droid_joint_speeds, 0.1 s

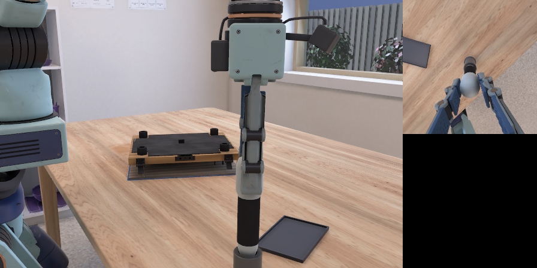R joints 69 32 5 91 -3 57 -30, 251 -481 209, -1 1 -100, -54 -84 0, 35. Torso joints 354. Base. Camera -43 -867 375, 48 84 -24, 87 -50 -1

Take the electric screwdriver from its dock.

[0.00, -0.14, -0.01, -0.18, 0.02, 0.32, -0.03, 0.82, 0.000, 0.000, 0.000, 0.00]
